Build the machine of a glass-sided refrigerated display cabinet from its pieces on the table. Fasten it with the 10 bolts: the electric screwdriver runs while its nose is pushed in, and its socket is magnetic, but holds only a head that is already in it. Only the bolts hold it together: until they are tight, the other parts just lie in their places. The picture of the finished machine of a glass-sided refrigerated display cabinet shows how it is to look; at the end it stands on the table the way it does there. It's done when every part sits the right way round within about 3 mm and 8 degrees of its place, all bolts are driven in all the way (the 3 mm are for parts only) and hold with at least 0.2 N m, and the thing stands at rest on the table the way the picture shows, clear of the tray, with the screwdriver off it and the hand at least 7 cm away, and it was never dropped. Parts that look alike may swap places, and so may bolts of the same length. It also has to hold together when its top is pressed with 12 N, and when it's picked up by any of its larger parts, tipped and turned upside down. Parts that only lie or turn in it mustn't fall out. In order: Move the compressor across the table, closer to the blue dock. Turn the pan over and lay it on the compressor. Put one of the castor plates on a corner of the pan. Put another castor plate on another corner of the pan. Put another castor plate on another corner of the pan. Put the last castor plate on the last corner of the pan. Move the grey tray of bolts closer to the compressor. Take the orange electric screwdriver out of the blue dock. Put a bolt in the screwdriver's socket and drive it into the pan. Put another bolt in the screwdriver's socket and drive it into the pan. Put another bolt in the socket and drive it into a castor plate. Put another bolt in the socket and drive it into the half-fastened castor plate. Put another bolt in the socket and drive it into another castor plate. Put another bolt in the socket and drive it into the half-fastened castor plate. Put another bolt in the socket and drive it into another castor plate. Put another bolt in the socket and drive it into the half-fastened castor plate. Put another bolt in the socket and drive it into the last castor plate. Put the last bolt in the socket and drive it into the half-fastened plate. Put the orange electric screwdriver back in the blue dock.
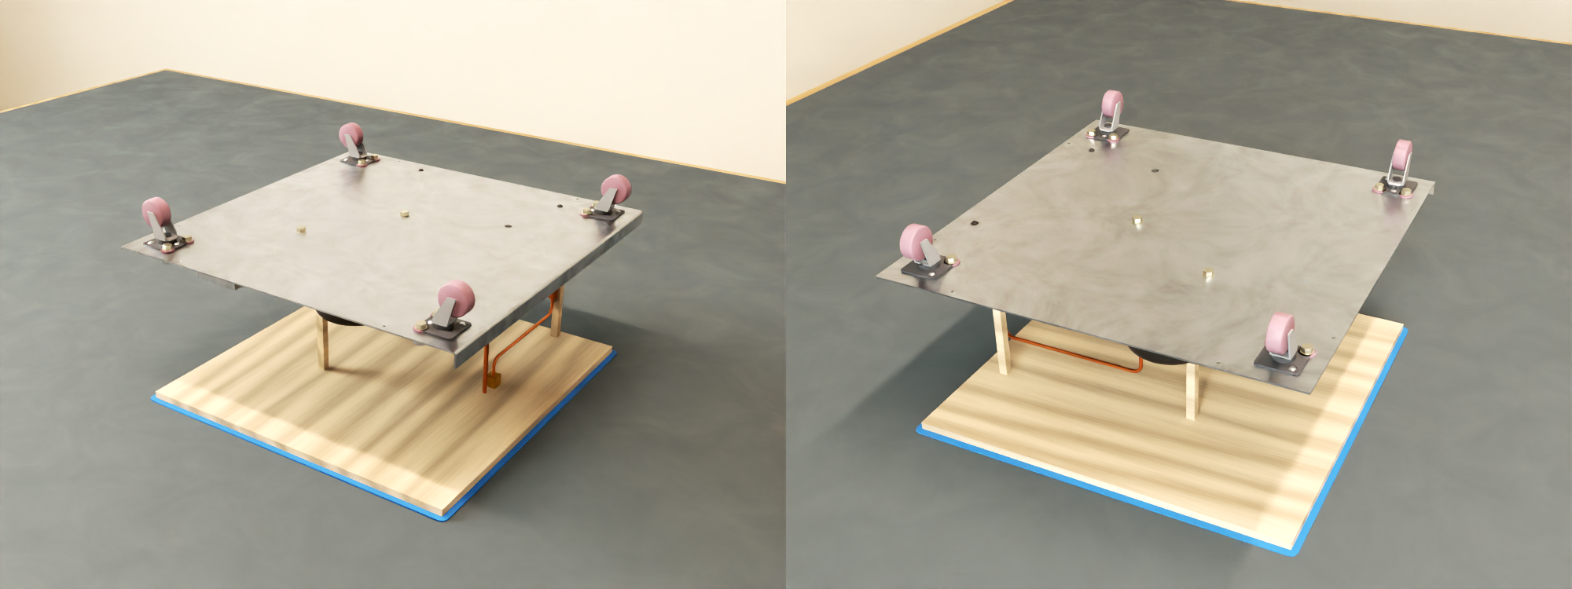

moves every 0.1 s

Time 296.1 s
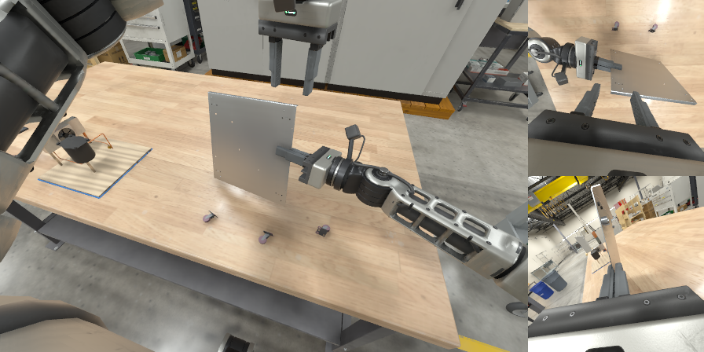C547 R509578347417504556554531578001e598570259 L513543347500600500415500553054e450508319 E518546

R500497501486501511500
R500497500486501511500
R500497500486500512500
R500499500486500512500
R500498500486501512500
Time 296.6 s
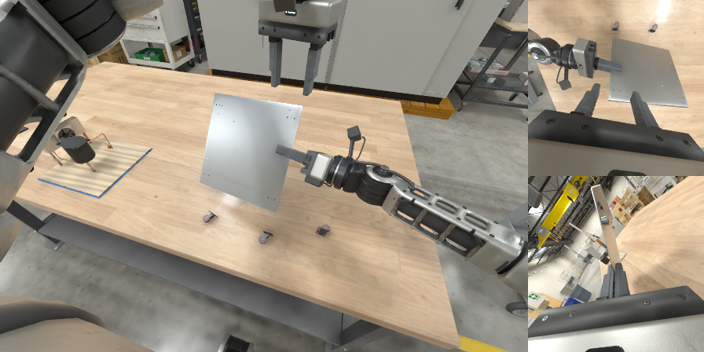C547 R509578347417503555546559566001e598568260 L513543347500600500415500553054e450508319 E518546

R500498499486501512500
R500497499486500512500
R500498500486500512500
R500498500486500512500
R499498499486500512500
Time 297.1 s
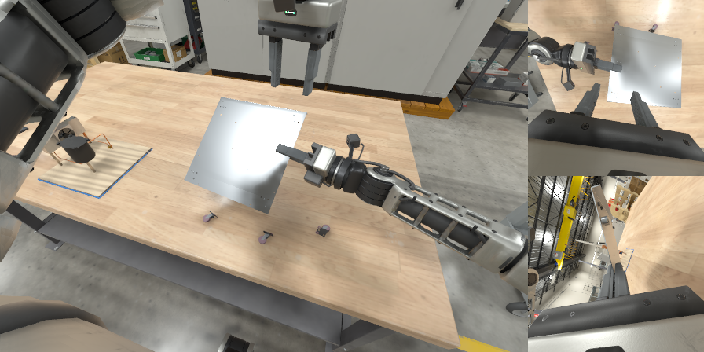C547 R509578347417503556532584545001e599567261 L513543347500600500415500553054e450508319 E518546

R500498500486500512500
R500498500486501512500
R500498500486501512500
R500498499486500511500
R500498500487500511500
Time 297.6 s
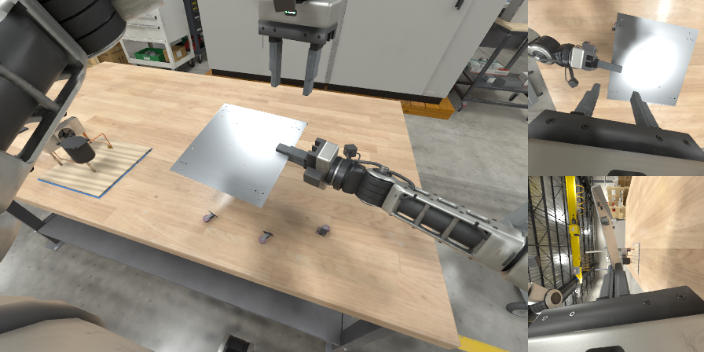C547 R509578347417502556514597518001e599565261 L513543347500600500415500553054e450508319 E518546

R500497500489500510500
R499498499491500508500
R500498500494500506500e500498501
R500498500496500505500
hold
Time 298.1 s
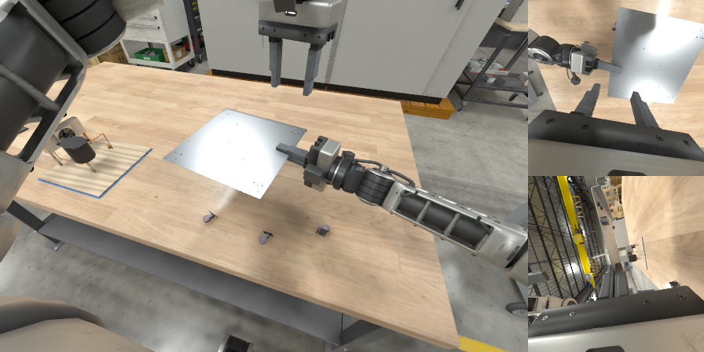C546 R508576351418501557501600500001e598562264 L512541350500600500416500555054e448506323 E518546

hold
hold
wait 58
R501498499
R505496497500499502500
R510494493500498502500
